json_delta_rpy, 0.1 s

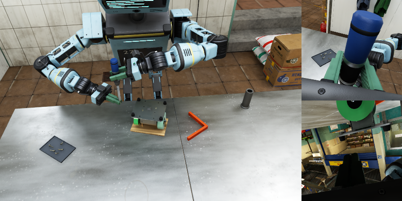R 507 -122 155, 50 85 -15, -86 51 3, 2. L 513 -128 315, 3 -97 -25, -100 -3 0, 31. Base. Camera 1383 -7 948, -74 3 -67, 7 100 -3

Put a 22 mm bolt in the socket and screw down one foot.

{"right": {"position": {"x": -0.1, "y": 0.3, "z": 0.6}, "grip": 0.00}, "left": {"grip": 0.00}}
